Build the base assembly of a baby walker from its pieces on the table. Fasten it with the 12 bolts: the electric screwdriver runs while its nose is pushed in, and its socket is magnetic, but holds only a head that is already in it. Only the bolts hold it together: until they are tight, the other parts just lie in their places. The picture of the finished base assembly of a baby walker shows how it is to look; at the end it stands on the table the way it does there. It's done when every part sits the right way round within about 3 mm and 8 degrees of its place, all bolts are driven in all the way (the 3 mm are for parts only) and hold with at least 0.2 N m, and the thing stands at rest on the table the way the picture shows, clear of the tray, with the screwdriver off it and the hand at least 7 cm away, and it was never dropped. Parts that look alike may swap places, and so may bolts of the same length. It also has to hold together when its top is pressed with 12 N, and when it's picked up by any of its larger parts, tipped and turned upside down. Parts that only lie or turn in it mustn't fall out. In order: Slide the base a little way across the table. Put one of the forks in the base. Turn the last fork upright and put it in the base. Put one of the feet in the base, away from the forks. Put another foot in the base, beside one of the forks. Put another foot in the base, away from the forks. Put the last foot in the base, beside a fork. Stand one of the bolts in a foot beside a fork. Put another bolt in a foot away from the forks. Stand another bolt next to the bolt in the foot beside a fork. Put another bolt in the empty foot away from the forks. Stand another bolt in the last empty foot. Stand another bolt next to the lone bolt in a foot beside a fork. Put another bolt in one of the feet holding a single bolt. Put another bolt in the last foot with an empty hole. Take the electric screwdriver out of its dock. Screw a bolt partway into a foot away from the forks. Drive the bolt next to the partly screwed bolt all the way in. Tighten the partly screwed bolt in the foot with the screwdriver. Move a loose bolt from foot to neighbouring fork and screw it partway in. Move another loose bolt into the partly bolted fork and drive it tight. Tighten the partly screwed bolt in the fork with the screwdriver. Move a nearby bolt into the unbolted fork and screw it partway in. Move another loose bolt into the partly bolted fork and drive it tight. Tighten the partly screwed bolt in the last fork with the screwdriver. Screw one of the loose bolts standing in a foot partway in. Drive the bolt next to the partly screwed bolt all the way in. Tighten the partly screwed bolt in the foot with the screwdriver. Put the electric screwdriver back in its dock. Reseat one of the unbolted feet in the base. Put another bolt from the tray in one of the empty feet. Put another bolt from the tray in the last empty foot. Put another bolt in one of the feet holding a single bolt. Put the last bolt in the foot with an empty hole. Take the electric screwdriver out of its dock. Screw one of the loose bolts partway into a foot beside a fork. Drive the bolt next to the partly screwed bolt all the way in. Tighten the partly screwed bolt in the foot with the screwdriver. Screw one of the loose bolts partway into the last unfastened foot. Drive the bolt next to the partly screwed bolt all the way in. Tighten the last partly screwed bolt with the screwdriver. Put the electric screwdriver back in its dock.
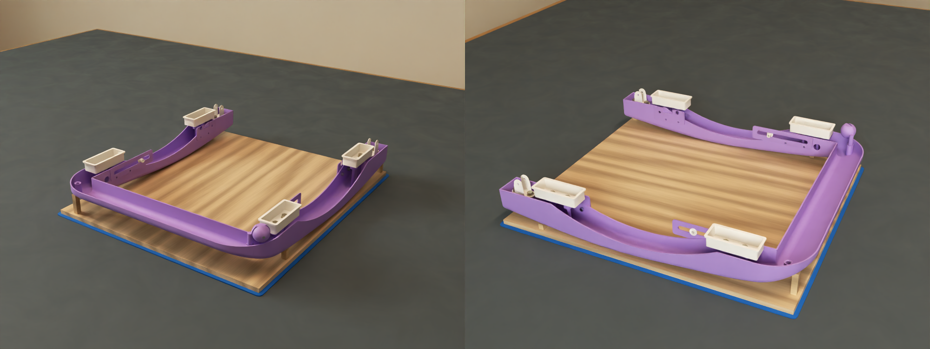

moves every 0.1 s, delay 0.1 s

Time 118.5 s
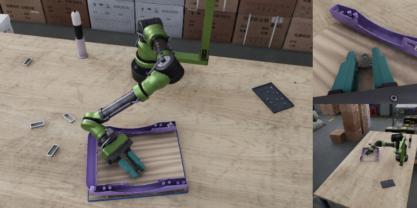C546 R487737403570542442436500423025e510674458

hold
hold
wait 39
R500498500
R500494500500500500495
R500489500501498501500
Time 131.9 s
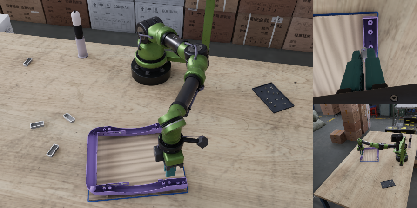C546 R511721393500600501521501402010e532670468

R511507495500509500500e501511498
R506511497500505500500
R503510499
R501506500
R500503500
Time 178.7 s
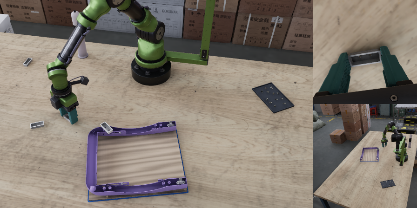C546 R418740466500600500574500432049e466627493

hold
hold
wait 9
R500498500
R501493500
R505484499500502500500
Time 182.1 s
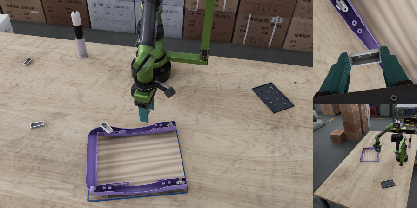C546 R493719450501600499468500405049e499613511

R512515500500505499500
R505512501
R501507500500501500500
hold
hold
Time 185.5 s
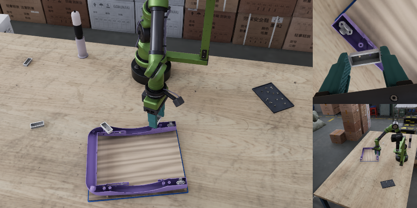C546 R500726450502600499458500409049e502615506

R503507499
R502505500
R501503500
R500501500
hold
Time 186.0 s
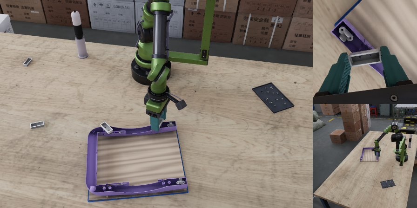C546 R502729449501600499459499409049e503616504

hold
hold
R500500500500500500514
R500500500500500500506
hold
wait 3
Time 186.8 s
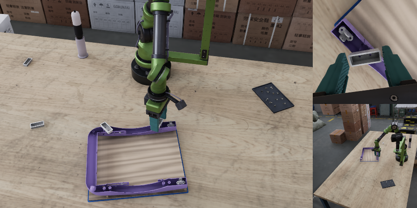C546 R501729449501600499459499409055e503616504

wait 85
R500499500
R499496500
R497490500500499500474
R492483500500498500500
R483480500500497501500
R473482500500495502500
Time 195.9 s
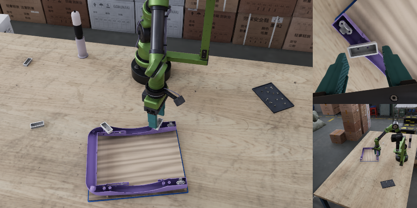C546 R499724449501600499461499408055e502615507

R464488501501493502500
R456494501501492502500
R453498501501492502500
R452500502501492503500
R452501502501491503500
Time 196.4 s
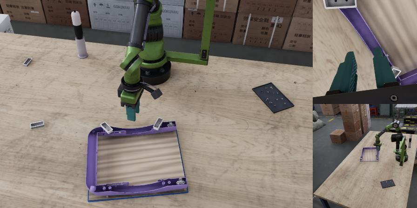C546 R477719450497600500474499404029e496613509

R452500501501491503500
R451499501501491503500
R451500502500491503500
R451500502500491503500
R451500503500491503500
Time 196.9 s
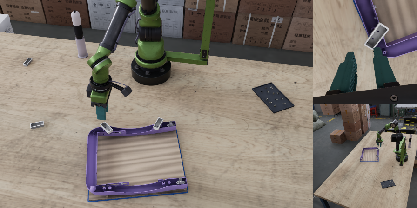C546 R451719451492600500491499400029e490615504

R452500504500491503500
R452500504500491503500
R452500504500491503500
R452500504500491503500
R453502504500491503500
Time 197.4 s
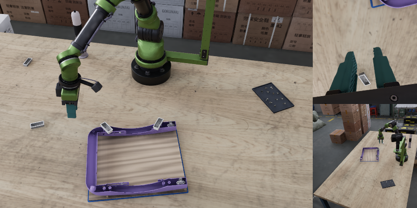C546 R424719453487599499508500400029e481619499

R453505505499491503500
R453511505499492503500
R454517505499492503500
R459522505499492502500
R466525504499494502500
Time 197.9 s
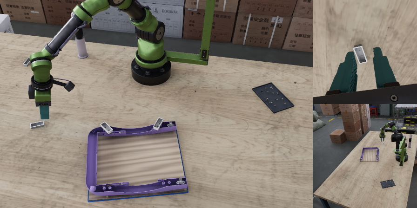C546 R399725456483599495524499403029e466626494

R476524503500496502500
R487520501500497501500
R495513500
R499507500
R500503500
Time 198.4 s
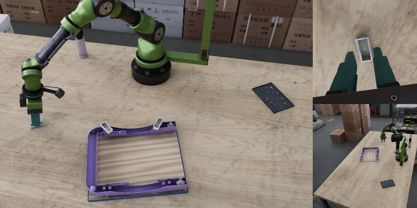C546 R390735457482598494530500404029e456634491

hold
hold
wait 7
R501503500500500501500
R501507500
R501509500
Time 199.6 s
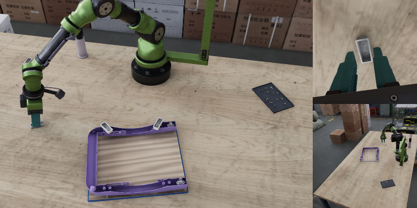C546 R390736457482598494529500404029e456634491

R501509500
R500506500
R500502500500500500471
hold
hold
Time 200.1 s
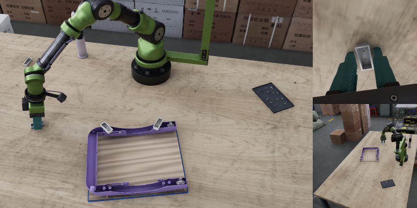C546 R390740457481598494529500404029e455636490

hold
hold
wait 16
R500498500
R500494499
R503486497500499500500
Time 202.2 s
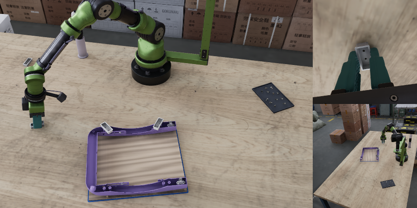C546 R390739457481598494529500404019e455636490

R507477493500498500500
R514470485500496500500
R521466477500493500500
R527467470500491500500
R531471466501490500500
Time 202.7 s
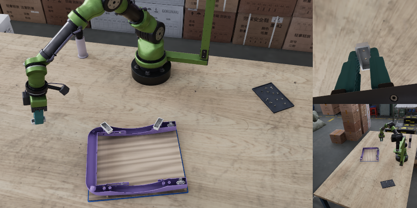C546 R397724449481598492537500407019e462630492

R533480465501490499500
R533489465500490499500
R533496465500490500500
R533498464500490500500
R533500464500489499500
